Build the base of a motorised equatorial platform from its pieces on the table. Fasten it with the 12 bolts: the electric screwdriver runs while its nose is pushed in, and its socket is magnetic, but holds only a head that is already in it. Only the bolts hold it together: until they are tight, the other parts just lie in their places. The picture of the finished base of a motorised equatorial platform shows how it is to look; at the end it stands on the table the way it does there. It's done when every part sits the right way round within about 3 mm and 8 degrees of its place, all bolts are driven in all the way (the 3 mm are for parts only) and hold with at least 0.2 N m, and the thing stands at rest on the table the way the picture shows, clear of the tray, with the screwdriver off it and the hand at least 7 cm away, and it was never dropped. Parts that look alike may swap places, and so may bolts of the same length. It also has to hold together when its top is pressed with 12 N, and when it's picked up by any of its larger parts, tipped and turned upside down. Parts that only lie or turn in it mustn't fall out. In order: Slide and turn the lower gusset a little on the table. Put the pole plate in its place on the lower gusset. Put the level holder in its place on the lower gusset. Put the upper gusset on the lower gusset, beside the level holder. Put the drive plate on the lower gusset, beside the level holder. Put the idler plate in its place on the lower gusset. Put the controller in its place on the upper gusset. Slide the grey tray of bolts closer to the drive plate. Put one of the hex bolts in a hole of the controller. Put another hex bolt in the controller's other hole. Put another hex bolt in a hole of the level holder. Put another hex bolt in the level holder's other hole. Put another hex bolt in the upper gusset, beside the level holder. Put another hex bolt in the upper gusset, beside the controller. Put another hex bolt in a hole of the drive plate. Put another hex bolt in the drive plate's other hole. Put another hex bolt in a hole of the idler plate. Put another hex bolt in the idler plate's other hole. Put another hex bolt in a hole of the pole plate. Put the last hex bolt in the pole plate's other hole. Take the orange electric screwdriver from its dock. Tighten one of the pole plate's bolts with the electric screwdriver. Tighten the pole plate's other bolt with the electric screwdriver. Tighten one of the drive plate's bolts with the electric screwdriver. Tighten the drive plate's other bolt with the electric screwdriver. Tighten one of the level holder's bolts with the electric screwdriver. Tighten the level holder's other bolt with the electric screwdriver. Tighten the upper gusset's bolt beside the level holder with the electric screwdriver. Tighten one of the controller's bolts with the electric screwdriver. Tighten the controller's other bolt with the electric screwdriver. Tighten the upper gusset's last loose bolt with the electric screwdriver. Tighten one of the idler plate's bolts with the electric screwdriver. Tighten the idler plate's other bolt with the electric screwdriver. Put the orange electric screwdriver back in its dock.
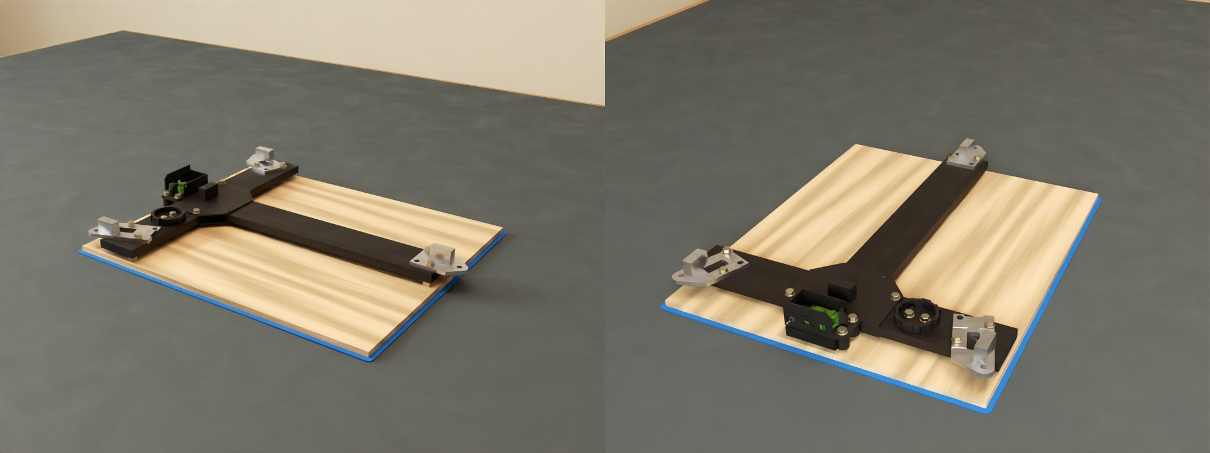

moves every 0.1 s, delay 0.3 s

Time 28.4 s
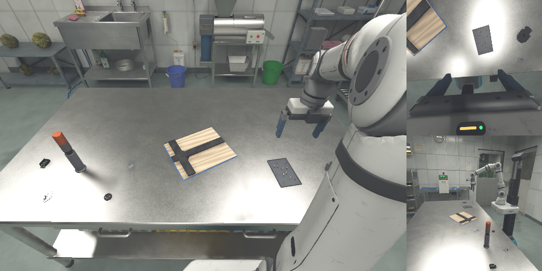C543 R577611367500600499600500500110e547519286 E500543

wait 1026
R496502502500502500500
R490504506500504500460
R480508512500507500460
R470512518500511500460
R463515521500513500460
R461517522500514500463
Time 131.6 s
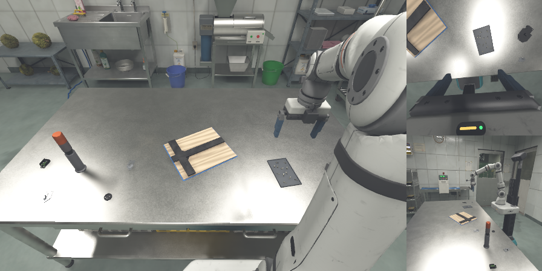C543 R575611369500600499600500497110e547519287 E500543

R460518522500514500500
R460519523501514501500
R461520523501514501500
R461521522500514500500
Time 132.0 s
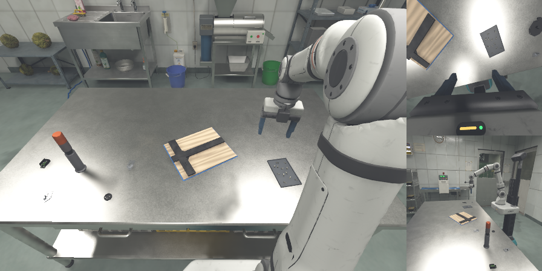C543 R560618377500600498598499478079e544521294 E500543

R461522522500514500500
R462522522501514501500
R463523522501514501500
R464525521500513501500
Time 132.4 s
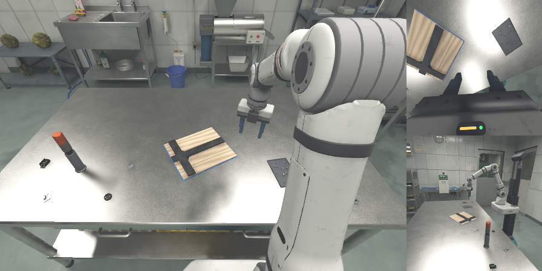C543 R541628388500600498589499455060e538526308 E500543

R464527521500513500500
R464528520501513500500
R464528520501513500500
R465528520501513501500
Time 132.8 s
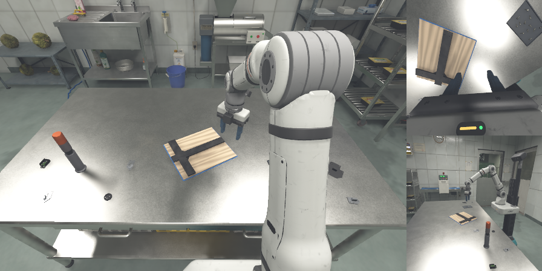C543 R524639397499600498578499438060e532533320 E500543

R465529520500512501500
R465528520500512500500
R467529518501511500500
R472530516501510501500
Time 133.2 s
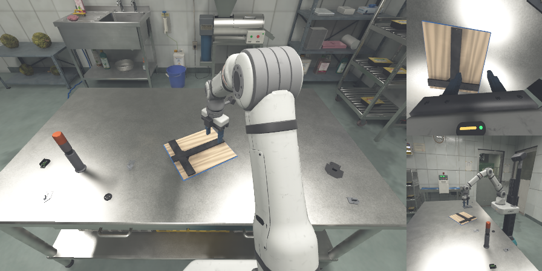C543 R511650405500600499566499425060e526541328 E500543

R480528511501508501500
R488525506500504500500
R495518502
R500512501
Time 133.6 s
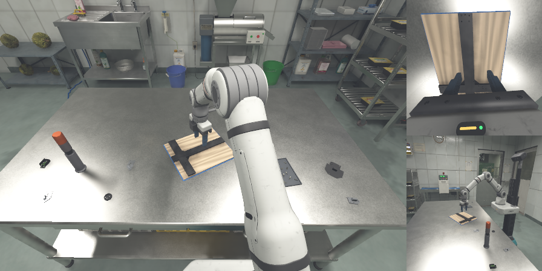C543 R496663413499600499552499415060e517553339 E500543

R501506500
hold
hold
hold
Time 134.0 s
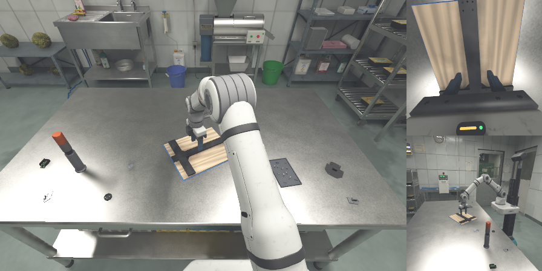C543 R493671414499600499549499413060e515559342 E500543

hold
R500500500
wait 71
R500501500
R500504500500501500490
R500508501
R500511501
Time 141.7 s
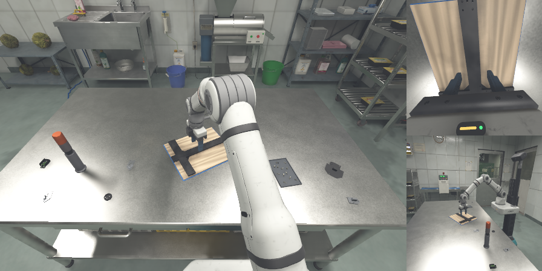C543 R493672415499600499549499413060e515559343 E500543

R500512500
R500511500
R499510500
R499508500
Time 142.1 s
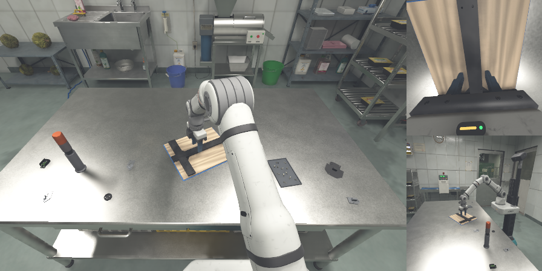C543 R493676415499600499548499412050e514561344 E500543

R500506500
R501504500
hold
hold
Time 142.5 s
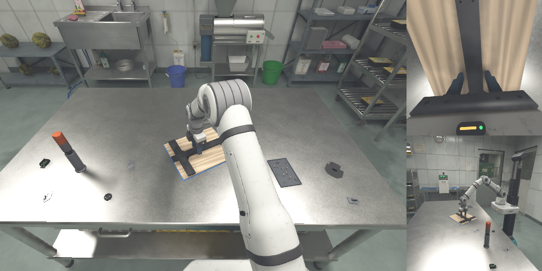C543 R493680415499600499548499412050e514563345 E500543

R500500499501500500460
R500500499501500500460
R500499500500500500460
R500499500500500500460
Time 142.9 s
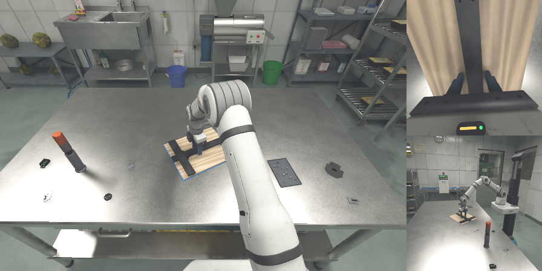C543 R493681415499600499548499412050e514564346 E500543

R500500500500500500490
R500500500500500500490
R500500500500500500490
hold
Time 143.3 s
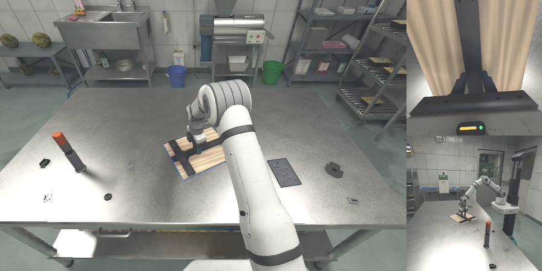C543 R493681415499600499548500413037e514564346 E500543

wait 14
R500499500
R500497500
R500494500
R500491500500499500500
R500490499500497500500
R500491497500495500500
R500494494500493500500
R500497493500491500500
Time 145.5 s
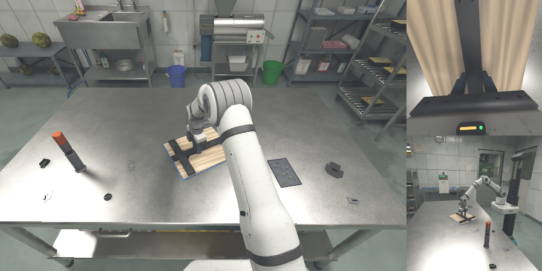C543 R493679415499600499550500413037e514562345 E500543

R500499493500490500500
R500499493500490500500
R500498492500490500500
R500498492499490500500
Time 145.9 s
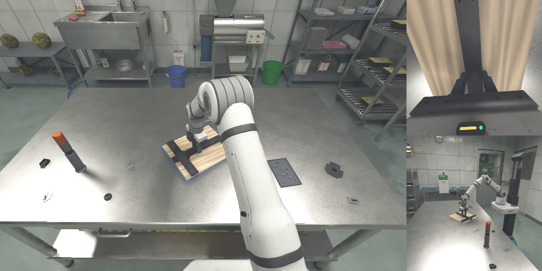C543 R493677413500600499558500419037e514560344 E500543

R500498493499490500500
R501499493500490500500
R501499492500490501500
R500498493500490501500
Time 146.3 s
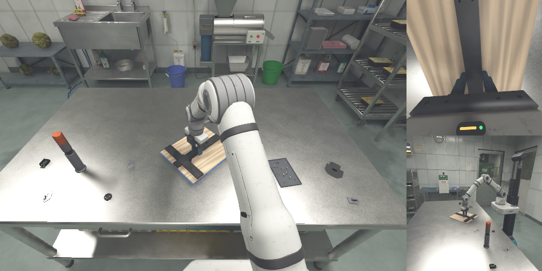C543 R493677410500600499570500429037e514559342 E500543

R500498493500490500500
R500498493500489500500
R500499493500490500500
R501500494500492500500
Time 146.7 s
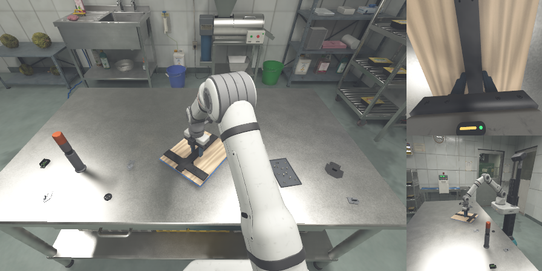C543 R494678407499600499580500441037e514557341 E500543

R500501495500494500500
R500503497
R500504499500499500500
R500505500
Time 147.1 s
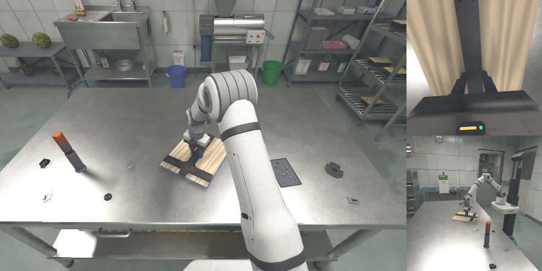C543 R494678404499600499589500453037e514555339 E500543

R500504500
R500502500
hold
hold
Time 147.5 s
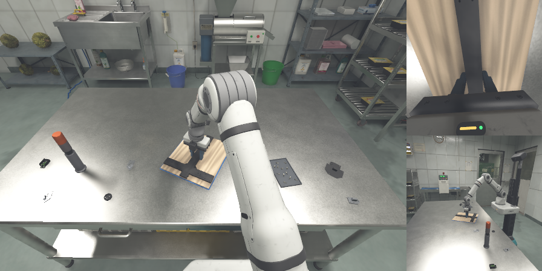C543 R494680403499600499590500456037e514556340 E500543

hold
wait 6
R500500499500500500514
R500500499500500500509
hold
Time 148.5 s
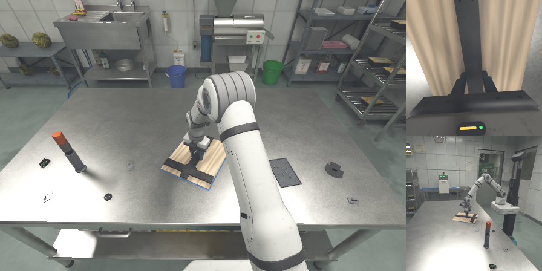C543 R494681403499600499590500456037e514557341 E500543

R500500500
hold
hold
hold
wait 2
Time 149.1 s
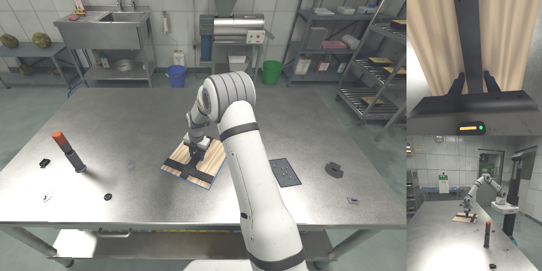C543 R494681403499600499590500456046e514557341 E500543

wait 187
R500498500
R500494500
R500487500
R500480500
R505477498500498500500
R513478495500495500500
R525483492500491500482
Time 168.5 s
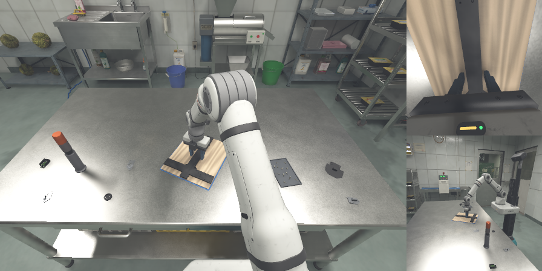C543 R494678403499600499590500456046e514555339 E500543

R537489487500487500500
R545493484500485500500
R548494483500484499500
R549495484500483499500
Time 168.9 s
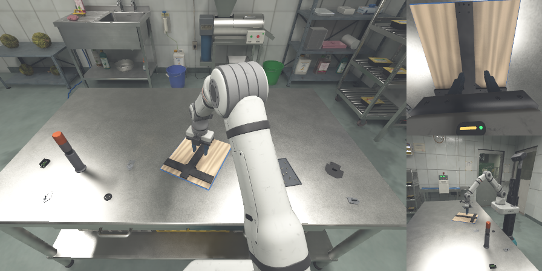C543 R502669401499600499594500466044e521546334 E500543

R550496484499483500500
R551497484499484500500
R550498483500483499500
R550498483500483499500
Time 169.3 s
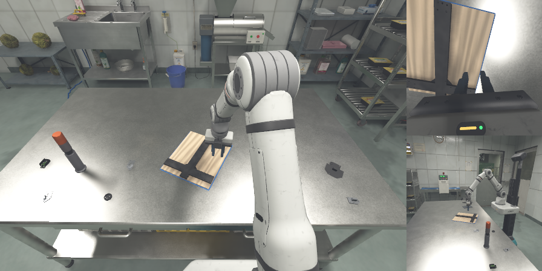C543 R520667395500600499599500487028e529541330 E500543

R549498483500483499500
R549498483500483499500
R550498483500483500500
R550500483500483500500
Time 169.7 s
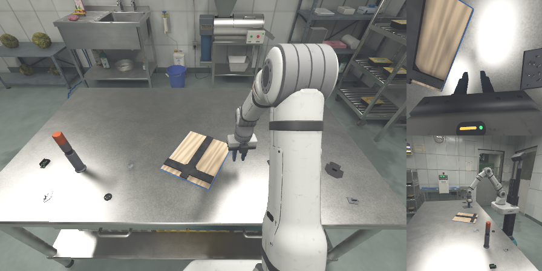C543 R542666388500600499599500512028e540537326 E500543

R549500484500483499500
R548501483500483499500
R548502483500483499500
R549503483499483499500
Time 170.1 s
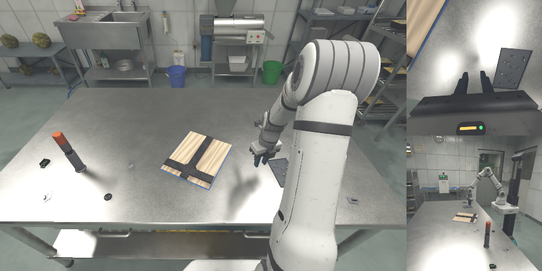C543 R567665380500600500592500540028e554535321 E500543

R549502483499483499500
R549503483500483499500
R549505482500484500500
R549506483500484500500
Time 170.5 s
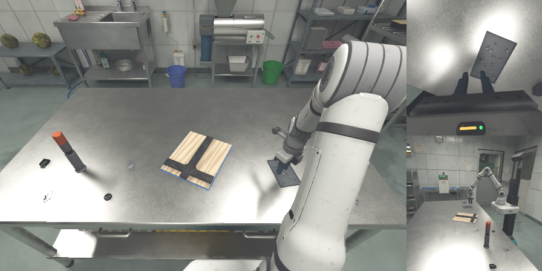C543 R585666373500600499580500560028e562535318 E500543

R550506483500483499500
R550505483500483499500
R549506483500483499500
R549506484500483499500
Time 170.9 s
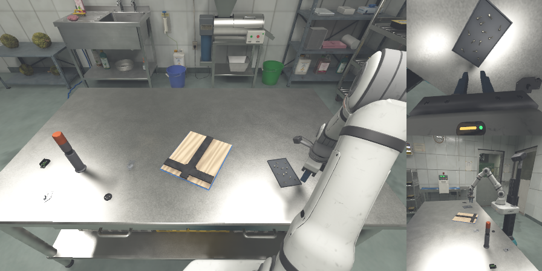C543 R607668366500600500563500578028e573538316 E500543

R549507484500483499500
R549507484500484499500
R547507485500484499500
R539505487500486500500
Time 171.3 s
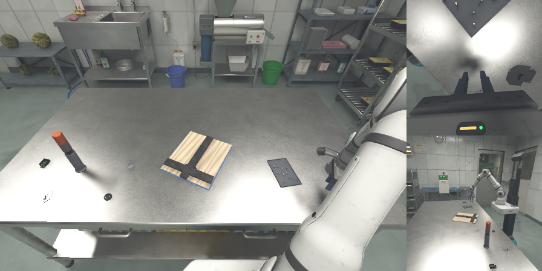C543 R628671359501600500540500592028e585542313 E500543

R527504490500491500500
R516502494500495499500
hold
hold
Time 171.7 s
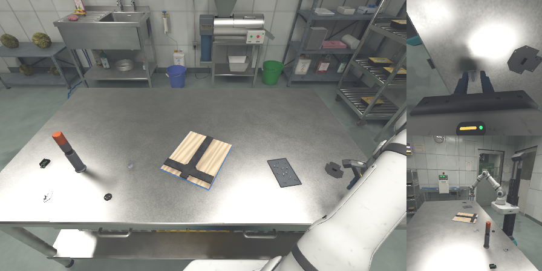C543 R649674352500600501516499599028e598550310 E500543

R500500501500500500500
hold
hold
hold
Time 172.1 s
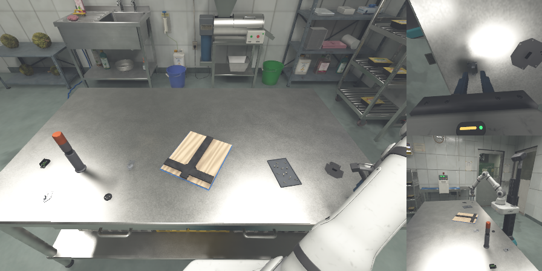C543 R652674351501600501513499599028e599550309 E500543

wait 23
R500501499
R500504499500500500489
R499509499
R499512499
R499513499
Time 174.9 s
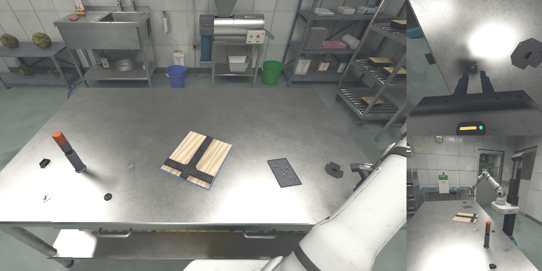C543 R652675351501600501513499599028e599551310 E500543

R499511499
R499507499
R500505500
hold
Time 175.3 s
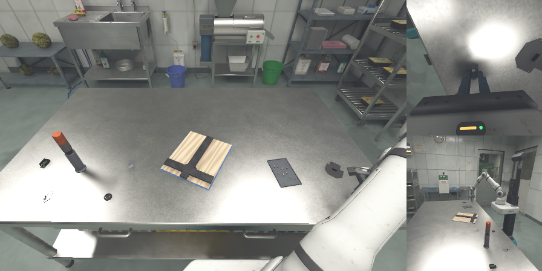C543 R652680350501600501513499599017e601553311 E500543

hold
R500499500500500500483
hold
R500500500
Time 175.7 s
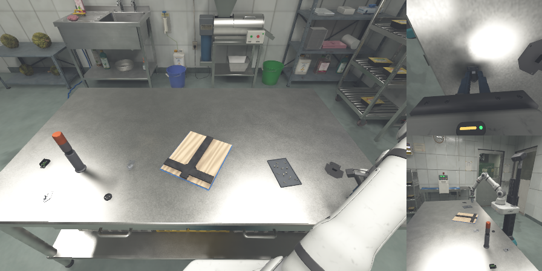C543 R652682350501600501513499599017e602554311 E500543

hold
hold
hold
hold
hold
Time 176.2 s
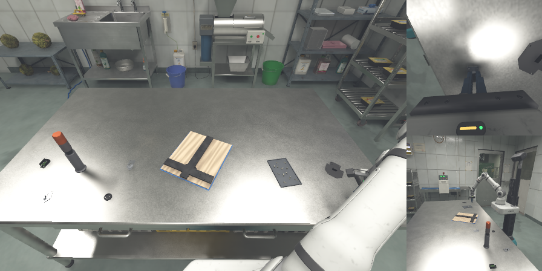C543 R652682350501600501513499599007e602554311 E500543

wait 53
R500496500
R500491500
R500484500
R499478500
R494476503500498500500
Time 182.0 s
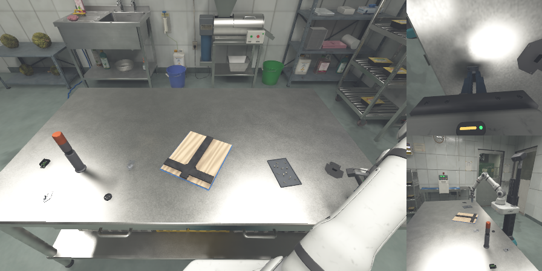C543 R652680350501600501513499599007e601553311 E500543

R487478508499496501500
R476484515498494502500
R467489521498492502500
R461492525498490502500
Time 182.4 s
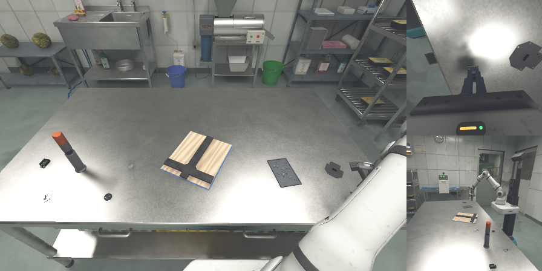C543 R650671351501600501511499599007e598549309 E500543

R459493526498488503500
R457494526498488503500
R457495527499488502500
R457495527499488502500
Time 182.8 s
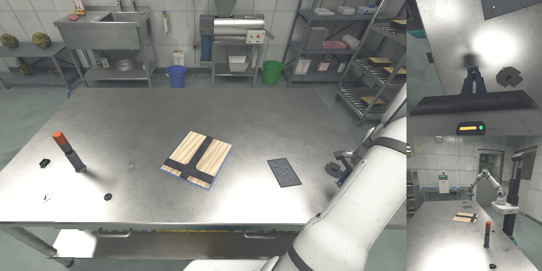C543 R635667361498600497498503600007e590545313 E500543

R457495526498488502500
R457495526499488501500
R457495527499488501500
R458496527499488501500
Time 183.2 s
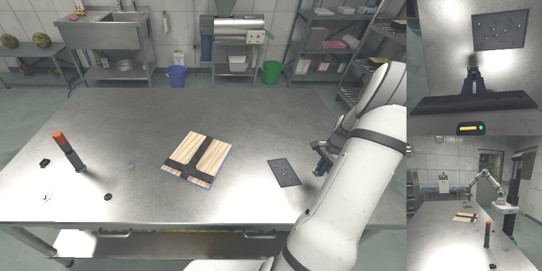C543 R614664374496600493477506597007e577543320 E500543

R458498527499488501500
R457498526500488501500
R457498527500488501500
R458499526500488501500
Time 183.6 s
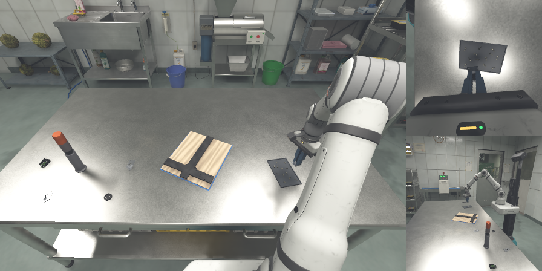C543 R595663385497600491459507591007e568543326 E500543

R458500526500488501500
R457500527500489501500
R457500528500489500500
R457501527501489500500
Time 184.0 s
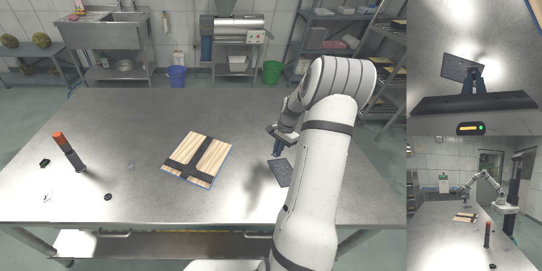C543 R578662395498599490445507583007e560545331 E500543

R458501526502489500500
R458502526502490501500
R457503527501490501500
R457503527501490500500
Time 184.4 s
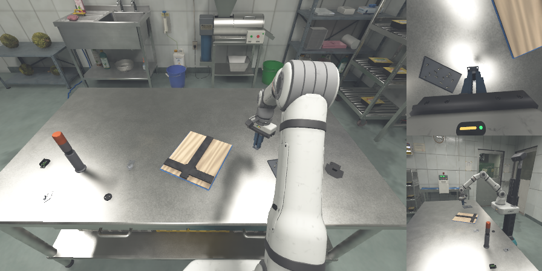C543 R557662409500600491430507571007e548550339 E500543

R457503527503491500500
R457503526503491501500
R458503526503491501500
R458504527503492500500
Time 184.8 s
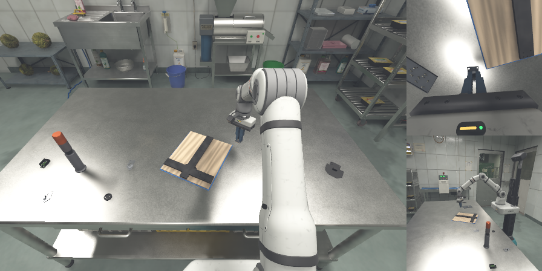C543 R538664420501600493420505560007e539557345 E500543

R459505526504492500500
R462507524504493501500
R468510520503494501500
R478515513502496501500
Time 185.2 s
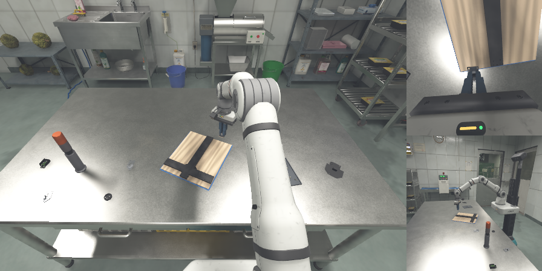C543 R520666432501600497413502550007e529566350 E500543

R488518507502498500500
R496515503
R500511500
R501506500
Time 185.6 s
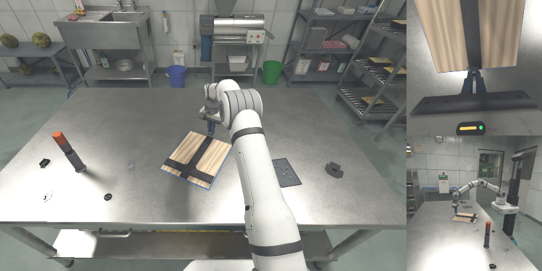C543 R509672438501600500410500544007e524575354 E500543

hold
hold
hold
hold
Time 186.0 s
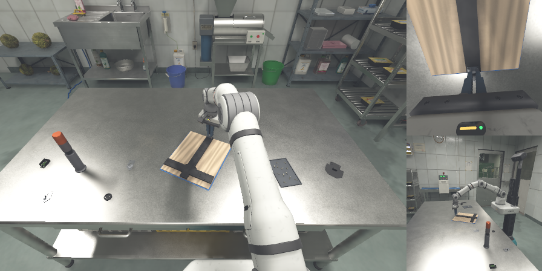C543 R509675438501600501410500544007e523577355 E500543

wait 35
R499501499
R499502499
R500503499500500501500
R500503499
R500502499
R500502500
R500502500
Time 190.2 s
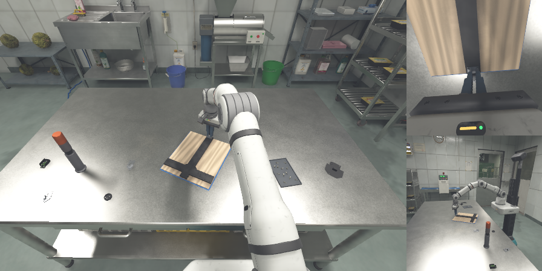C543 R509676438500600501410500544007e524577355 E500543

R500502500
hold
hold
hold
